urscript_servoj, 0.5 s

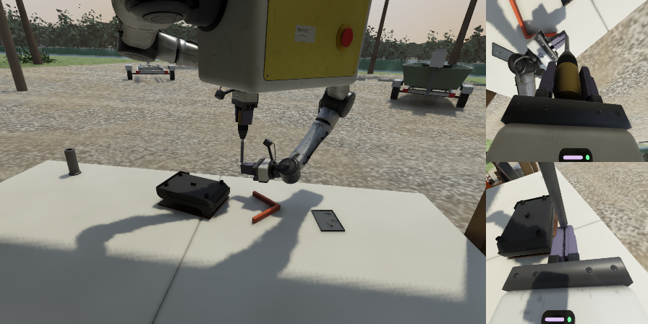R joints 26 45 -109 101 -85 -65 -52, 295 -153 870, 86 49 -15, 50 -87 0, 1. L joints 79 -7 -105 102 76 -79 12, 306 -148 1057, 0 0 -100, 98 -19 0, 37. Torso joints 521. Base. Camera -399 413 1287, 72 -57 -40, -61 -79 3
servoj([0.4516, 0.7830, -1.8981, 1.7618, -1.4756, -1.1318, -0.9130]) # right
rq_move(251) # right
servoj([1.3777, -0.1280, -1.8407, 1.7840, 1.3262, -1.3838, 0.2008]) # left
rq_move(156) # left
set_torso([0.521])
set_base([0.000, 0.000, 0.0000])

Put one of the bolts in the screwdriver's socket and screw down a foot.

servoj([0.4496, 0.7782, -1.8986, 1.7505, -1.4786, -1.1334, -0.9057]) # right
rq_move(254) # right
servoj([1.3518, -0.1231, -1.8240, 1.7769, 1.3109, -1.4071, 0.4931]) # left
rq_move(183) # left
set_torso([0.523])
set_base([0.000, 0.000, 0.0001])
